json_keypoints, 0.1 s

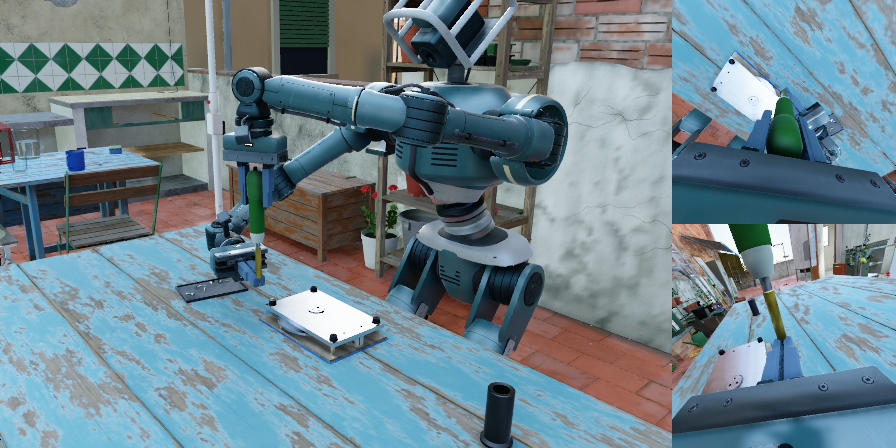R 521 -69 114, 17 98 -13, 98 -18 0, 3. L 521 -61 280, 0 0 -100, 50 -87 0, 34. Base. Camera 1112 856 567, -62 -72 -30, -76 65 1
{"right": {"points": [499.7, -186.3, 130.2, 509.4, -67.2, 114.2, 531.8, -71.3, 114.1]}, "left": {"points": [520.7, -61.0, 400.4, 534.7, -84.3, 280.5, 507.8, -37.2, 280.4]}, "base": [0.0, 0.0, 0.000]}

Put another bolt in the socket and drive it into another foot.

{"right": {"points": [499.5, -186.6, 130.0, 510.6, -67.6, 114.7, 530.3, -71.2, 114.6]}, "left": {"points": [520.4, -61.0, 398.6, 526.0, -69.2, 278.6, 516.1, -51.8, 278.6]}}
